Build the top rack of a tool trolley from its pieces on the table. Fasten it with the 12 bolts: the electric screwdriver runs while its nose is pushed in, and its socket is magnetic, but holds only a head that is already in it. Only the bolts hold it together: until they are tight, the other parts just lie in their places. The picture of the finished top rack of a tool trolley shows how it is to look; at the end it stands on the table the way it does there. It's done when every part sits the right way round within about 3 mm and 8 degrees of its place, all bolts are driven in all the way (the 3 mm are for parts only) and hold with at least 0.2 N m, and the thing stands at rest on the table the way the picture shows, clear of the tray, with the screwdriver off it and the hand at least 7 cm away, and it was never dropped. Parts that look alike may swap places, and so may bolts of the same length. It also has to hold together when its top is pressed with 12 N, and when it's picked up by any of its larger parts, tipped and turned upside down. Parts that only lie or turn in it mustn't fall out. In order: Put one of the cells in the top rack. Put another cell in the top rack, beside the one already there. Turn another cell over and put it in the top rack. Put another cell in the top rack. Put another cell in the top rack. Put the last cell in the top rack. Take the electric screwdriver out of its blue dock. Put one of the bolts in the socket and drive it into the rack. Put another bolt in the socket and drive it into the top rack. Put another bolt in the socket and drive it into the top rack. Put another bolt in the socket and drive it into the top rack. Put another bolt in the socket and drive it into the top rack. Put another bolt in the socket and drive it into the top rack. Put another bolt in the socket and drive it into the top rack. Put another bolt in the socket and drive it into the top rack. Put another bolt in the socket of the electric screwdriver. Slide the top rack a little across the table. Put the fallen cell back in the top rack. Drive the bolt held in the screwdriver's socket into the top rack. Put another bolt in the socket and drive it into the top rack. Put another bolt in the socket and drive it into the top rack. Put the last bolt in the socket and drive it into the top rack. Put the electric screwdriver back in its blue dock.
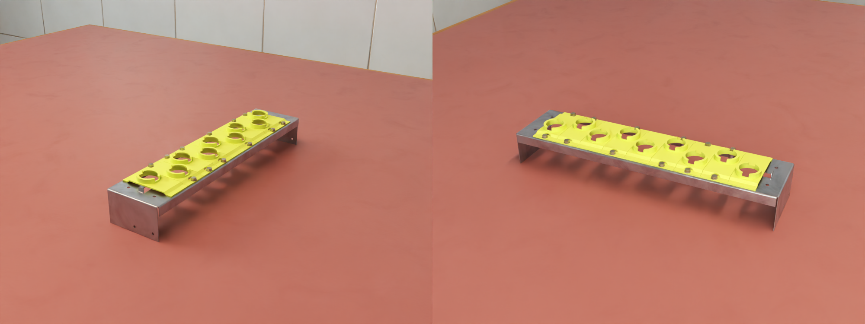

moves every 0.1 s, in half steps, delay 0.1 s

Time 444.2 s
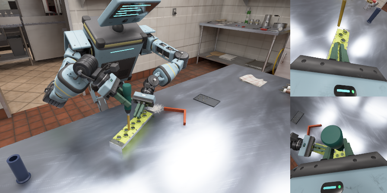C530 R485594400571570497495500400029e393604431 L490629425466547419407497537007e557590528

L554498548527476532500
L562506548532470538500
L565508551534466542500
L567510554536462543500
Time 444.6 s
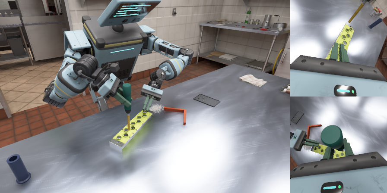C530 R485595400571570497495500400029e393604431 L501627436469555422406469516007e566587539

L567512554534460542500
L565510551531460540500
L564510548530462537500
L566510549532460536500
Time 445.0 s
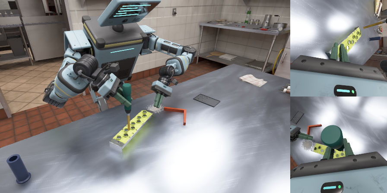C530 R485595400571570497495500400029e393604431 L516630448472564429422441478007e573587551

L571510552533456537500
L571510552533452537500
L569510551533452534500
L567510552529452532500
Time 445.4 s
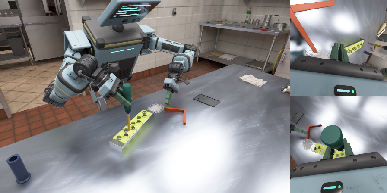C530 R485595400571570497495500400029e393604431 L531632459475573437454434441007e578587563

L565512551529452529500
L565510551527450528500
L568510553527448528500
L570510554528446526500
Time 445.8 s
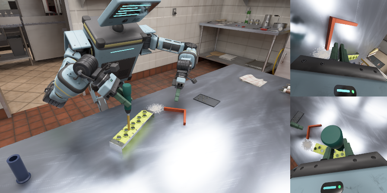C530 R485595400571570497495500400029e393604431 L546634470479581446496444417007e580585574

L571508552528444526500e504484537
L571508552527442525500
L571510552526442522500
L568512553526444519500
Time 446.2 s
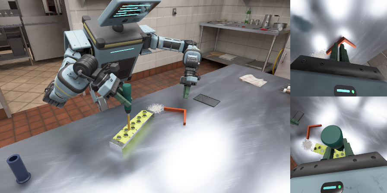C530 R485594400571570497495500400029e393604431 L562636482484588455542465416007e581583583

L565510551522444517500
L564508552522442514500
L567510552522442514500e500486522
L563516547520448513500
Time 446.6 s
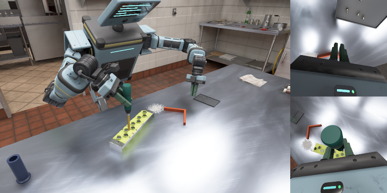C530 R485595400571570497495500400029e393604431 L576638493489593465578487439007e581582589

L548522539515456510500
L532528528511470505500
L517532514506484502500
L507528504
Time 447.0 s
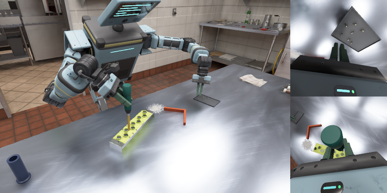C530 R485595400571570497495500400029e393604432 L587643502491596473595500468007e581581592

L502520501
L500510500500500500500
hold
hold
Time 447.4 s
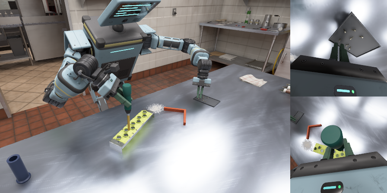C530 R485595400571570497495500400029e393604432 L588647502492596474596500470007e580582592

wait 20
L500502500500498500500
L498506499500496500500
L498512499500496500500
L500514500500496500500
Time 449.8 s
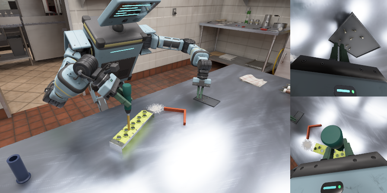C530 R485595400571570497495500400029e393604432 L588648502492596474596500472007e580583592

L502512501
L502508501
hold
hold
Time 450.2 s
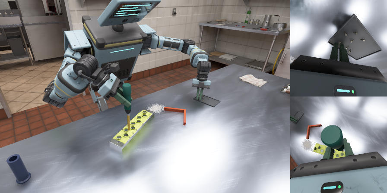C530 R485595400571570497495500400029e393604432 L588650502493596474596500473007e580584592

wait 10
L501500503
hold
hold
L499502502500500500503
L499502502500500500503
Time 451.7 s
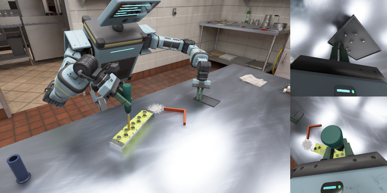C530 R485595400571570497495500400029e393604432 L589650503493596474596500473007e580584592

L500502500500500500503
L500502500500500500490
hold
hold
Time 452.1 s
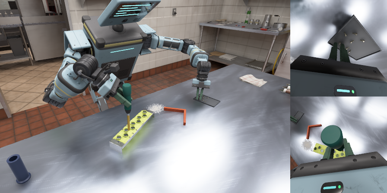C530 R485595400571570497495500400029e393604432 L588650503493596474596500474003e580584592

hold
hold
hold
hold
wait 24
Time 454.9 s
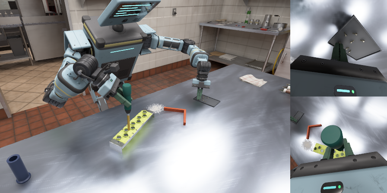C530 R485595400571570497495500400029e393604432 L588650503493596474596500474002e580584592

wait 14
R499498502500504500500 L500496500
R497498505499510502500 L500488500
R493500510501520503500 L497474498500502500500
R490500515502532504500 L490462493498506499500
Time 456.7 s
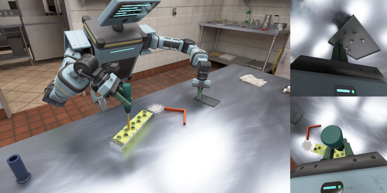C530 R485594401571570494491500400029e392604432 L588649503493596474596500474002e580583592

R487500523501546503500 L479458484493518496500
R484498528499558502500 L465464474490532493500e503486492
R483498529500558500500 L447472460487544491500
R486498524499548497500 L434482451482556488500
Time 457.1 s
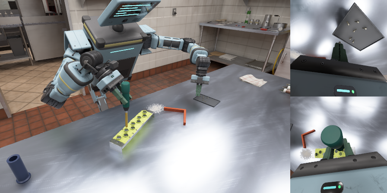C530 R482595405563572471459500409029e390606433 L584641499492595471592496461002e581581592

R491500518498534496500 L427488447479560484500
R492500512498522496500 L426488446479562481500
R496500507499512497500 L427488447479560481500
L432492450479556481500e501504467
